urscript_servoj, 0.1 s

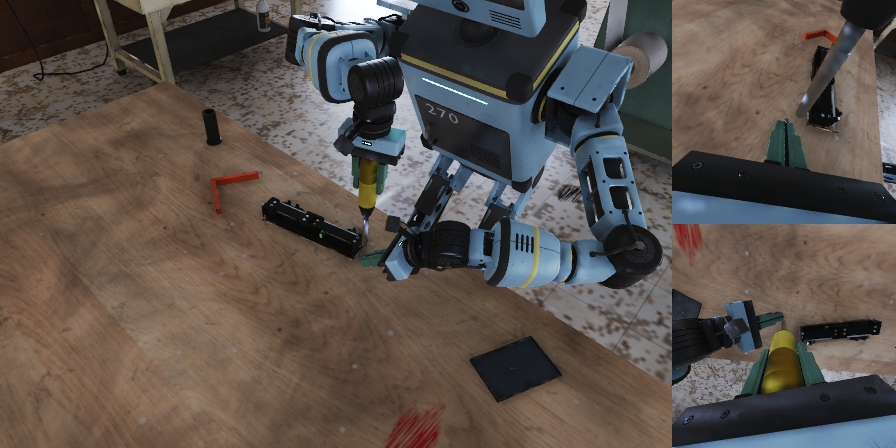R joints 137 2 -87 71 -75 99 52, 518 40 285, 0 0 -100, 31 -95 0, 35. L joints 90 44 -71 106 91 -44 152, 528 58 95, 18 -77 -62, -97 -23 0, 2. Torso joints 368. Base. Camera 1111 494 879, -54 -49 -68, -67 74 1
servoj([2.3947, 0.0393, -1.5225, 1.2426, -1.3013, 1.7239, 0.9122]) # right
rq_move(175) # right
servoj([1.5755, 0.7663, -1.2454, 1.8416, 1.5821, -0.7717, 2.6583]) # left
rq_move(251) # left
set_torso([0.368])
set_base([0.000, 0.000, 0.0000])

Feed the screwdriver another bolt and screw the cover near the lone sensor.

servoj([2.3971, 0.0388, -1.5234, 1.2407, -1.2989, 1.7242, 0.9372]) # right
rq_move(197) # right
servoj([1.5755, 0.7667, -1.2456, 1.8424, 1.5812, -0.7714, 2.6589]) # left
rq_move(254) # left
